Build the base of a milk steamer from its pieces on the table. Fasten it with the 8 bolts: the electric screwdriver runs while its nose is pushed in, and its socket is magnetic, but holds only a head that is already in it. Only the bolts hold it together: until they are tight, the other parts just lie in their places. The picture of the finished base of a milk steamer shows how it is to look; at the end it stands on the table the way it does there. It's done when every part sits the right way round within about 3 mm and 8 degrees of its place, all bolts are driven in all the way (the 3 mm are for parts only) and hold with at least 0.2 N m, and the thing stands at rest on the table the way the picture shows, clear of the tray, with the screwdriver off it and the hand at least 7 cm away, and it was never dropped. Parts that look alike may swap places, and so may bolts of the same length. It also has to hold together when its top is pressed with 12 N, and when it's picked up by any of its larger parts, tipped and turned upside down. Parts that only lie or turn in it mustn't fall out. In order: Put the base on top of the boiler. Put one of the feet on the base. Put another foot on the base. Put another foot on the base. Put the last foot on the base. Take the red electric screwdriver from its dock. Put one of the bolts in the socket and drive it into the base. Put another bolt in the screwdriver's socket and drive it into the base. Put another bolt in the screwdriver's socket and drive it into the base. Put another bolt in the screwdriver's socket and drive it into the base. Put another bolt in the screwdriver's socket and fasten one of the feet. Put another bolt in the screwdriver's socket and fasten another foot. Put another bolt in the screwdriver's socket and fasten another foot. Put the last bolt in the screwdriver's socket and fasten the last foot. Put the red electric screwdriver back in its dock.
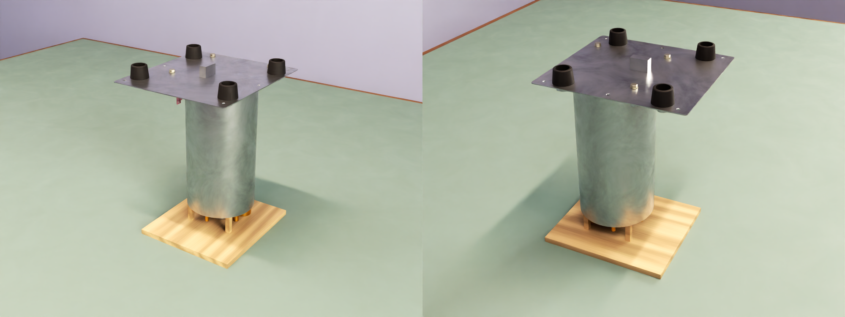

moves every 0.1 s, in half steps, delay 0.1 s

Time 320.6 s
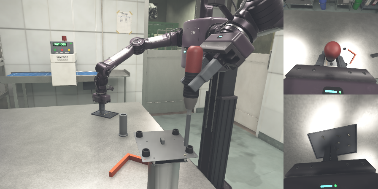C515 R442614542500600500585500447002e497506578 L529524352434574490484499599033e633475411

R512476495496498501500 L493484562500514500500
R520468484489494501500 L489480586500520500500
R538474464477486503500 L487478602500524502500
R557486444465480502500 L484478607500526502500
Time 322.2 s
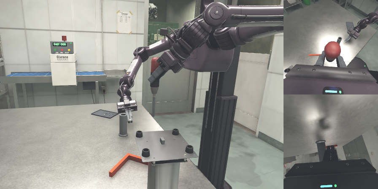C515 R493603487525548416597488522002e504521603 L514537433443574536554500584033e631478409

R572488433458476502500 L488538598500526500500
R562484441467482502500 L487538594500526500500
R544482457479488501500 L489538596500526500500
R525480475489494501500 L490538599500526500500
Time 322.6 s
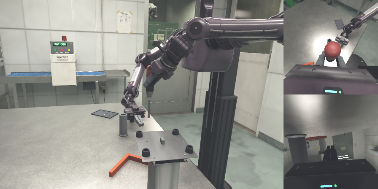C515 R507601473538524411592498539002e507532592 L511546453452574547570500572033e620488404

R511484490496498501500 L491532586500524500500
R504490499 L491526572500520500500
R502494500 L494516548500512502500
L498506526
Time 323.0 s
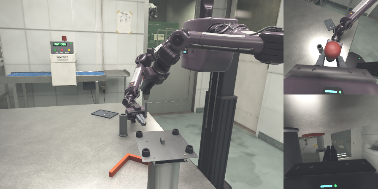C515 R509598470540521411591500541002e508533590 L508554471461574554581500559033e605502403

L501498511500502500500
L503496503
hold
hold
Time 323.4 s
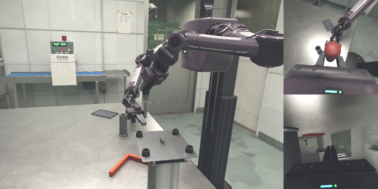C515 R509598470540521411591500541002e508533590 L508555473461574554582500558033e603505403

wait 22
R501496502
R503492503
R503490505
R501490504498500500500
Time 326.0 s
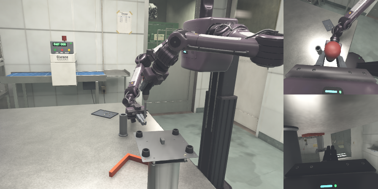C515 R509597470540521411591500541002e507533590 L508555473461574554582500558033e603504403

R501490502
R503490503
R501490502
R501492502
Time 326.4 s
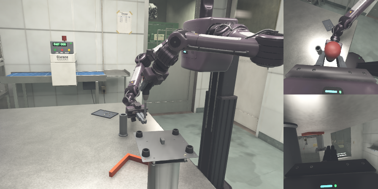C515 R510596471540521411591500541002e507532592 L508555473461574554582500558033e603504403

hold
R501496502
R501496502
R501496502
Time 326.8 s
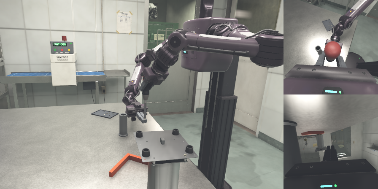C515 R510595471540521411591500541002e507532592 L508555473461574554582500558033e603504403

R501496502
hold
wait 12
R500496500500506500500
R500496500500510500500
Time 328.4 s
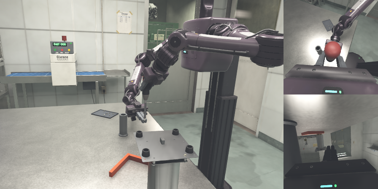C515 R510595471540521411591500541002e507531592 L508554473461574554582500558033e603504403

R503494503498514501500
R503496503498518501500
R503496503498522500500
R501496504498526500500
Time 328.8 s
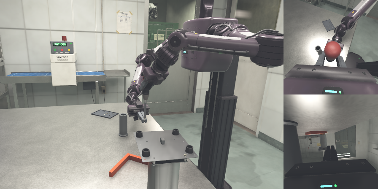C515 R510594470530521407595500531002e508533596 L508554473461574555582500558033e603504403

R501496504498526500500
R499498504500526500500
R500498502500528500500
R501498502498528500500
